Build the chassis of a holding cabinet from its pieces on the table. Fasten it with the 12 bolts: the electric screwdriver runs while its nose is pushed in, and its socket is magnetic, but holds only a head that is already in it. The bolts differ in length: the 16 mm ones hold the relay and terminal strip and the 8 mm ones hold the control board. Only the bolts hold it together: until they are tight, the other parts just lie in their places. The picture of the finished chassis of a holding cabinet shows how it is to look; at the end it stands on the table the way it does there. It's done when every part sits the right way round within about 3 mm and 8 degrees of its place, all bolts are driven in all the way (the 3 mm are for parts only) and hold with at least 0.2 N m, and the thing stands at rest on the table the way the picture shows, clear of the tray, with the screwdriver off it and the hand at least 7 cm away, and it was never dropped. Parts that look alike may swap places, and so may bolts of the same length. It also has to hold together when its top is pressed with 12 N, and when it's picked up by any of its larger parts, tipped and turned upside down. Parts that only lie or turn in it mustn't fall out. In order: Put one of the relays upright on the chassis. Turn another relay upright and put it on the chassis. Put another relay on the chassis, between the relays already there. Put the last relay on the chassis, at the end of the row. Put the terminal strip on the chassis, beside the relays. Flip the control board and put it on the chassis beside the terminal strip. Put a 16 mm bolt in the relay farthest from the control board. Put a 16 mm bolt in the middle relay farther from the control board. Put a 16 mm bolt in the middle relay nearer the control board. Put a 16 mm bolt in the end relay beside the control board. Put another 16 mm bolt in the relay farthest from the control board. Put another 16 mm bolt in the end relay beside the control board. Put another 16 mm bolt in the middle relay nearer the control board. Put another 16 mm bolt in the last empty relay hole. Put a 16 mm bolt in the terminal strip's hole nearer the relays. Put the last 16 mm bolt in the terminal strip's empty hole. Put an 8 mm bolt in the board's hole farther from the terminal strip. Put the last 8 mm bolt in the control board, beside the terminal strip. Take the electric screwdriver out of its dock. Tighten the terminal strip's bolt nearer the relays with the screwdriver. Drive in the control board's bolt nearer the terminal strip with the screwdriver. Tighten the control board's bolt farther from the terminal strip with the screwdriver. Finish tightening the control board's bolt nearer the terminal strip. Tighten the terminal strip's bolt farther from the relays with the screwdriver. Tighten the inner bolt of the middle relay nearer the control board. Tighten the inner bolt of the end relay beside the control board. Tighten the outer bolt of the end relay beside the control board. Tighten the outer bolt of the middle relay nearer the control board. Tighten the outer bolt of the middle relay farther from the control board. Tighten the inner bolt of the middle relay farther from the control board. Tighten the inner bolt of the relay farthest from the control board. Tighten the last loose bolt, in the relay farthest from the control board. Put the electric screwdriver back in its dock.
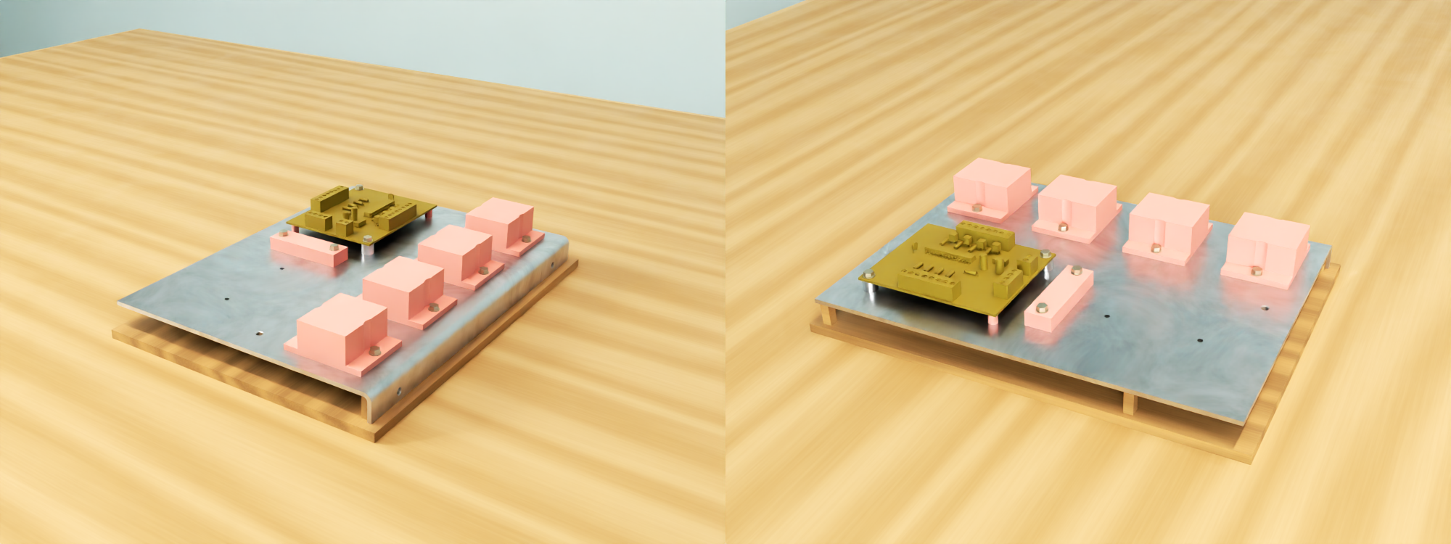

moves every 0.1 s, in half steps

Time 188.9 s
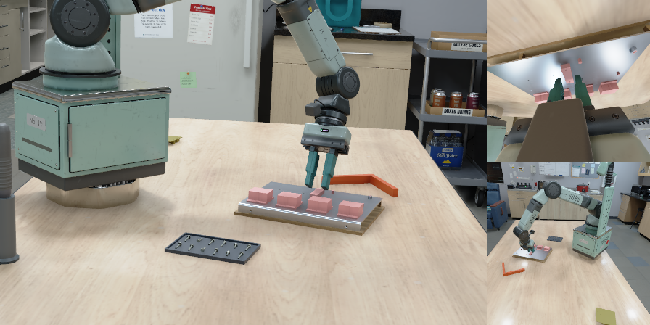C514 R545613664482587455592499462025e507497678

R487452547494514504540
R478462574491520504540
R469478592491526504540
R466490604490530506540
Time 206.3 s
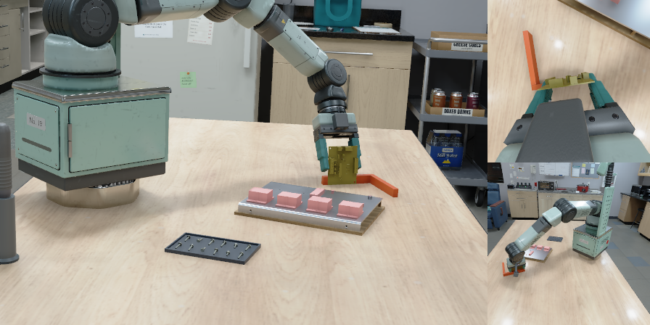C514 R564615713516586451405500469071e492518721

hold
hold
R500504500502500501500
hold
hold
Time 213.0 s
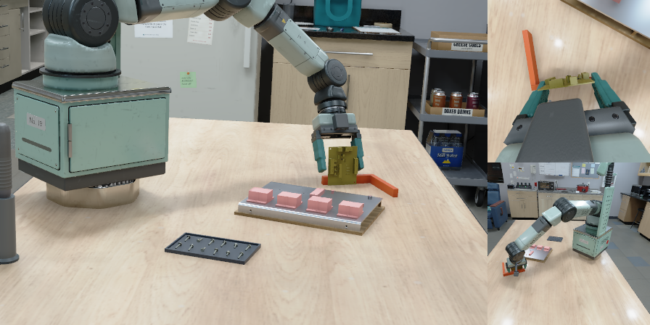C514 R564615713516586452405500469085e492517720

hold
hold
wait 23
R500492500
R500480500
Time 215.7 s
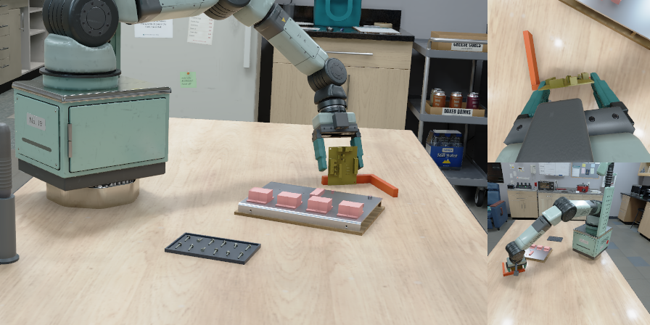C514 R564614713516586452405500469082e492516720

R500458500506500501500
R500436500515500505500
R501432498530500511500
R501446498542500514504
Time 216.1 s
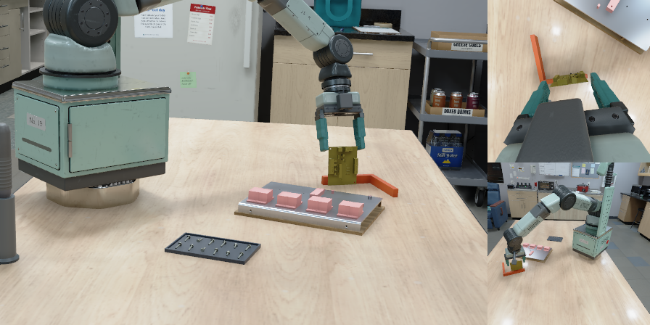C514 R564603713512592463405500468082e492503715

R503458499546502516500
R502474501541502516500
R501484498538500513500
R498488499538500513500
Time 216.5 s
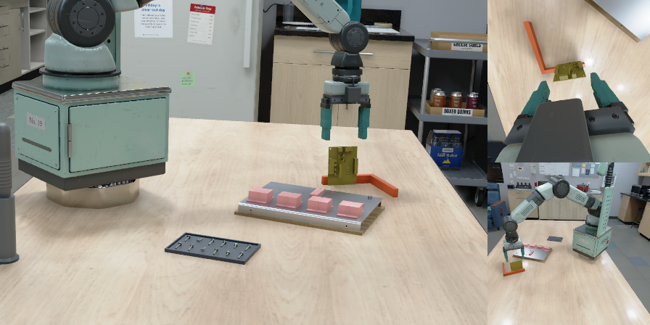C514 R565596712501600498405501469082e498492697

R498490499538500513500
R499494497538500514500
R501494498540500513500
R501496498542500514500
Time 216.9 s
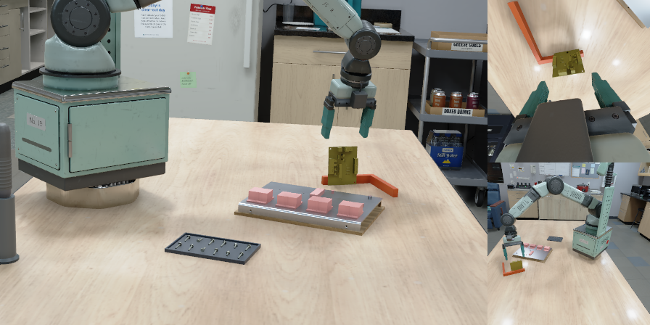C514 R564594712492596527405501469086e504491680

R501500498542500514500
R500500500542500514500
R501500498542502514500
R501500498542502514500
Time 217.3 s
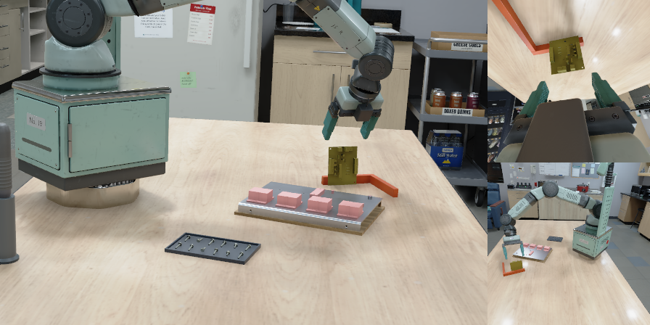C514 R565594712483581556405500470086e509499664

R500500500542500514500
R501500498542500514500
R499502497542500514500
R499504497542500514500
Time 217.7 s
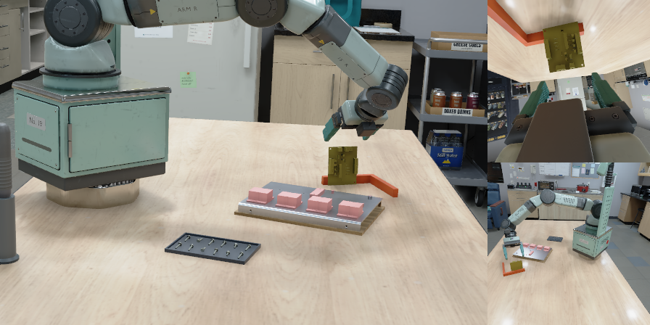C514 R565594712475557578405500469086e512514652

R501508498532500512500
R500512500520500505500
R499512502510500503500
hold
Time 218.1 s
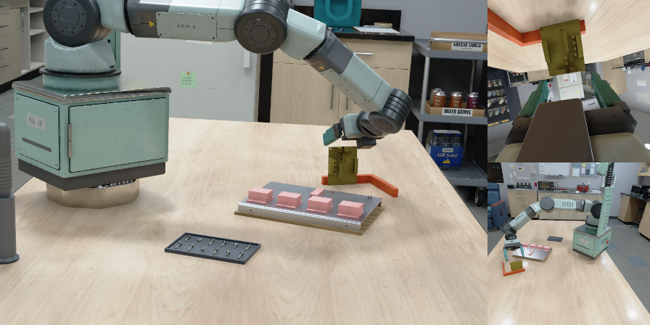C514 R565596712473545585405500469086e513526649

hold
hold
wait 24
R500510500
R500522500
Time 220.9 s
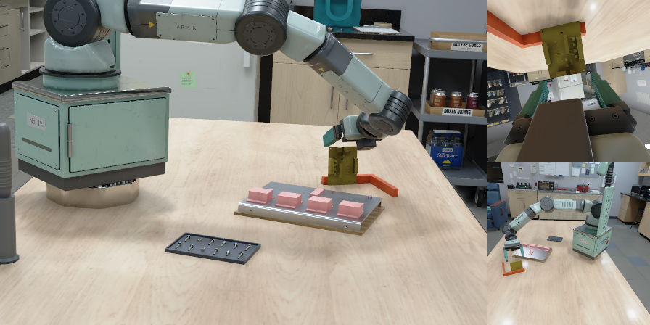C514 R565598712473546585405500469086e513527649

R500530500502502501500
R500530500
R500530500
R502528501
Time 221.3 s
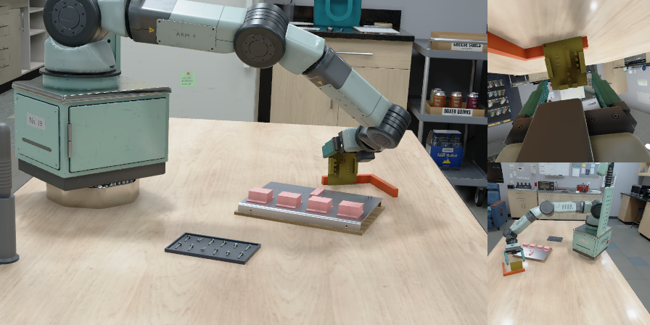C514 R565604711473545585405500470086e513533650

R499530502
R500530500
R500530500
R500530500
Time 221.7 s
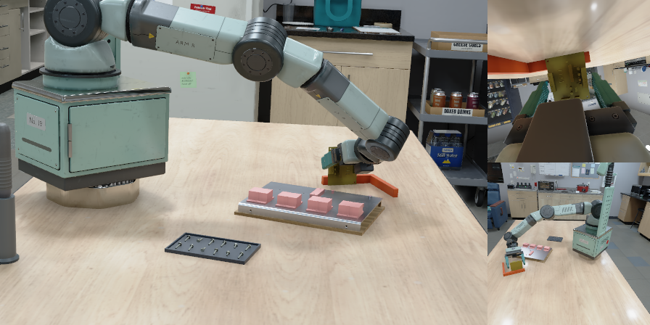C514 R565611712473545585405500470086e512540652

R500522500
R500514500500500500475
hold
hold
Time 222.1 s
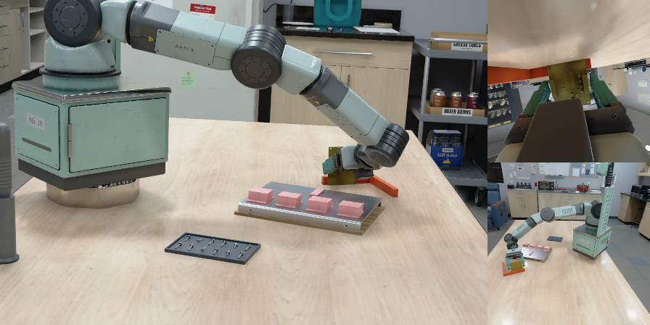C514 R565613712473545585405500470073e512544653

hold
hold
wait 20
R500494500
R499484502
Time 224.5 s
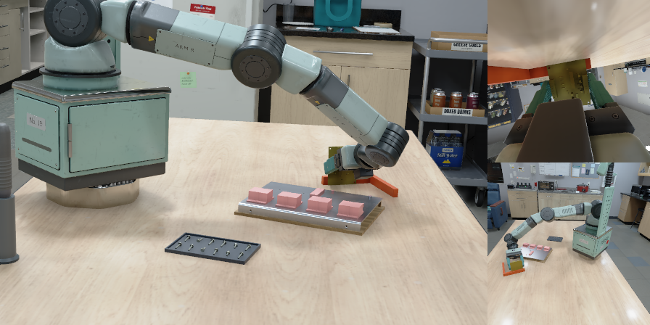C514 R565613712473545585405500470071e512543653

R501470489492496494500
R502458470481490484500
R502460447471482472500
R501472431462474465500
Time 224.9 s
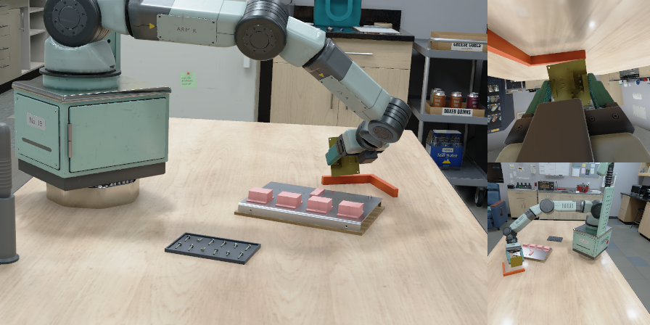C514 R565605705474558577407507463071e513526650

R501484427457470461500
R500490424454470457500
R498496423454470459500
R500496424455470460500
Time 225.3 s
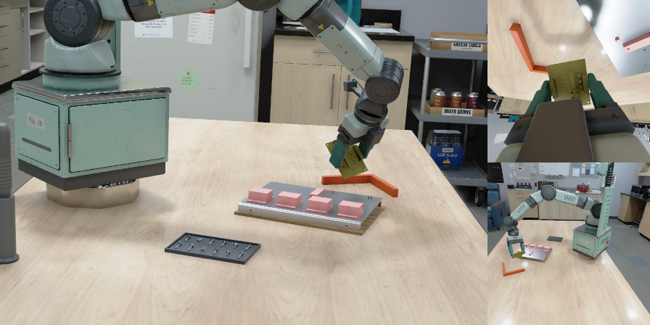C514 R565603689482586547422517439071e510504652

R499498426455472460500
R498498423454472457500
R497502425454470457500
R495510426455472460500
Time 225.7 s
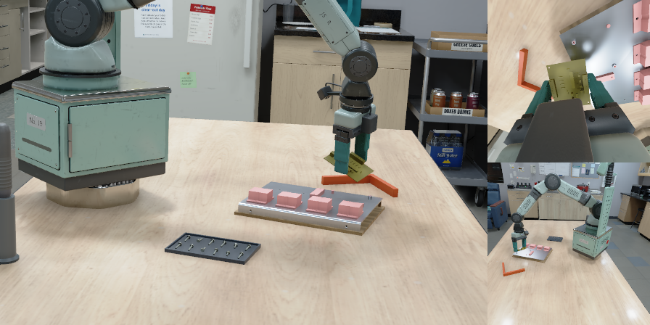C514 R564603672506599514444514419071e504487658

R494518432458474463500
R495526439462476465500
R496534460472484475500
R496538480485492486500
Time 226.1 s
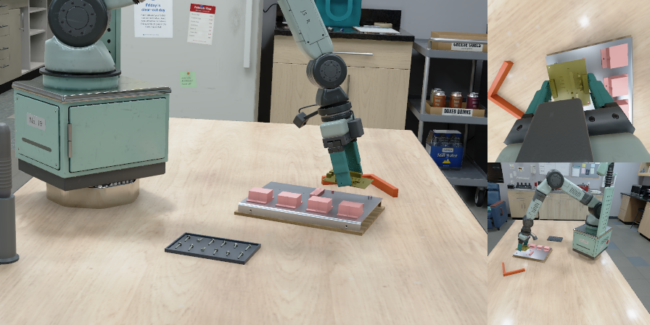C514 R563608660529595490461502408071e502484670

R499534493494496495500
R501524498
R500514500
R500506500
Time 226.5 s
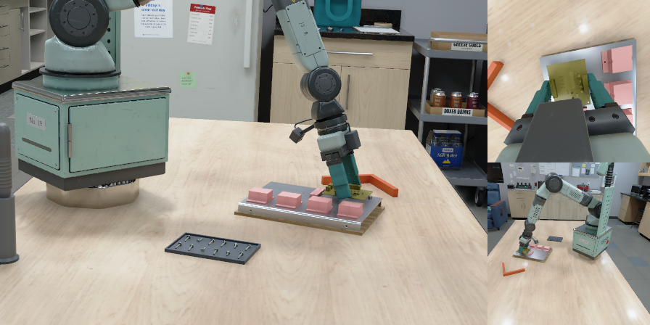C514 R563613659532594488463501407071e503488673

hold
hold
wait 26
R500502500
R501504498497500501500
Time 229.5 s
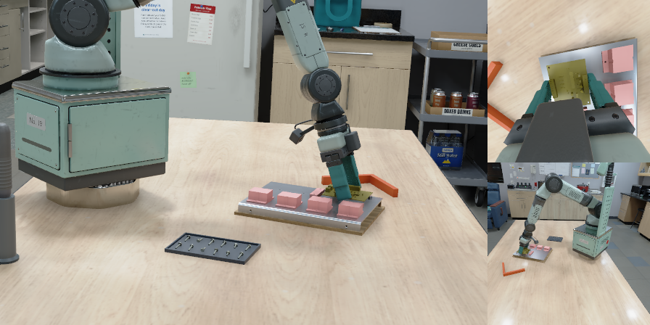C514 R563614659531594488463500407071e504488673

R501506498
hold
R500504500
hold
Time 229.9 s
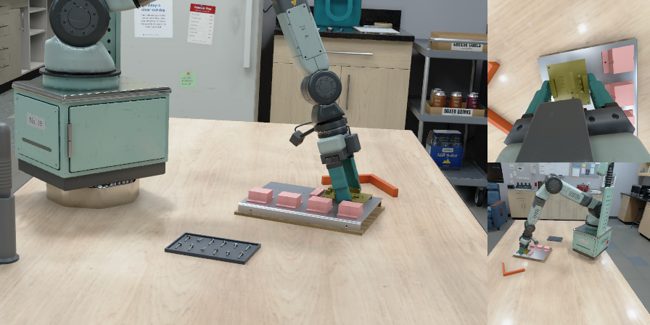C514 R563615658531594487463499407071e504489674

R500504500
hold
R499504502
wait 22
R500502500
R500500500
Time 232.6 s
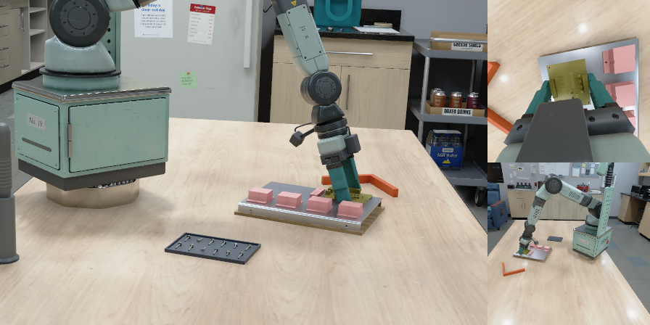C514 R563615659531594487463500407071e504490674

R500498500500500500514
R500498500500500500511
hold
R500500500
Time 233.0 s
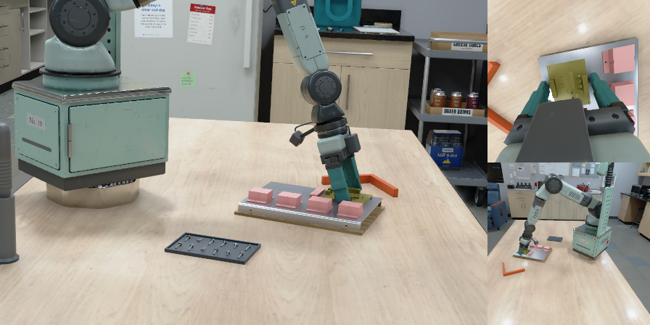C514 R563615659531594487463500407082e504489674

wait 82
R500498500
R498488499
R498472499
R496450494499498502500
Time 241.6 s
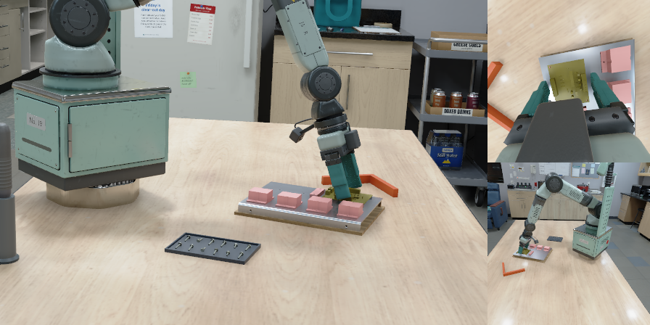C514 R563612658531594487463500407082e503487674

R488438483498490504500
R471452456495472506500
R451476428492456512512
R440492419493448514500
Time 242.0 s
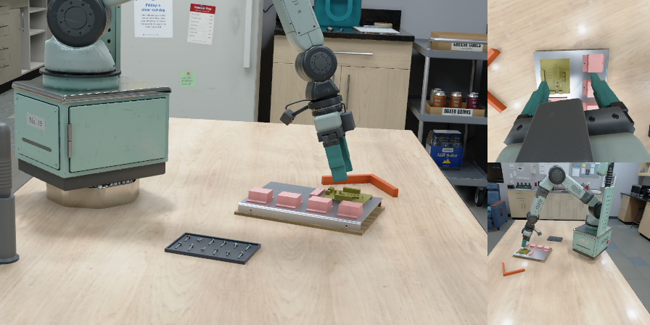C514 R556602649529595489482494402083e498476662

R434496418493446514500
R429500418492444516500
R431500423490446515500
R429502422490444515500
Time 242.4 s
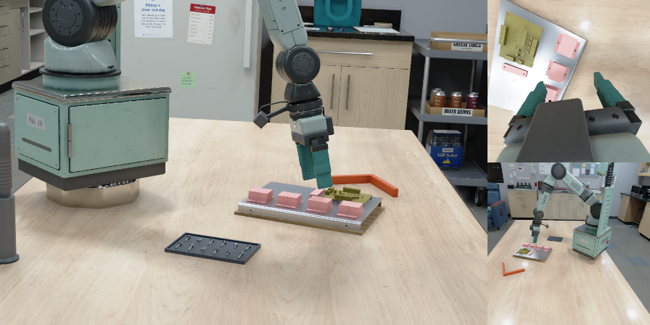C514 R541602631521598494525488404094e491472640

R429502428492444516500
R423502426492442516500e459492426
R425500431490444515500
R422498432489442517500
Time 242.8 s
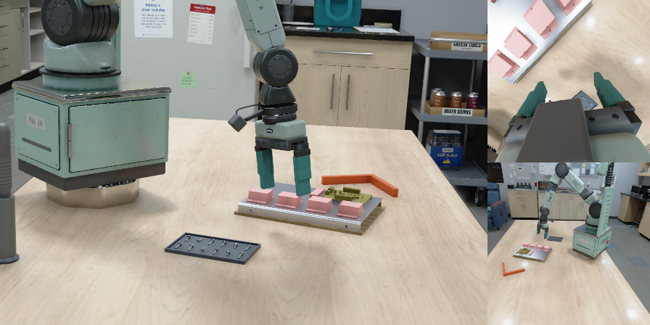C514 R524602616512599494564488425094e482470624

R420498433489440517500
R414500430489440517500
R417500438492442516500
R422504445492446516500
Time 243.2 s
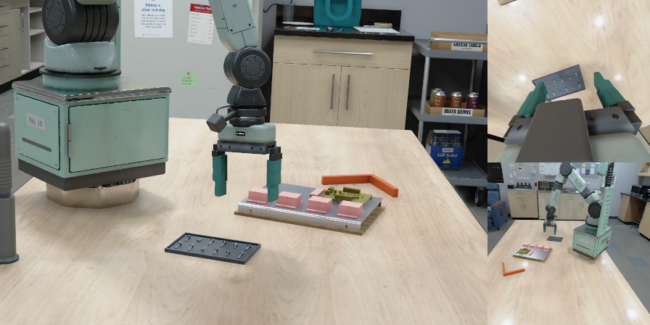C514 R508602603504599491590492457094e472469613

R435508456491454513500
R455514473494470508500
R478514487497484505500
R489508495
